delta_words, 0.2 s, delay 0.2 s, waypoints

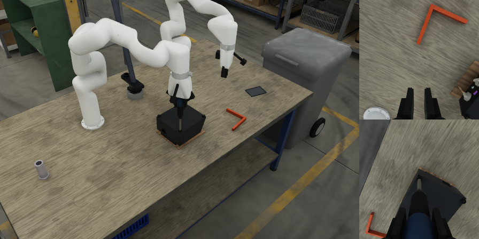R 14 879 1145, 1 100 0, -95 1 32, 34. L 257 913 1464, 1 100 -2, -34 -1 -94, 14. Camera 1172, 1 65 76, 100 -1 0

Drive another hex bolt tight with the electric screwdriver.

R down 2 away 1 cw 1 close 34 L near 1 tipaway 0
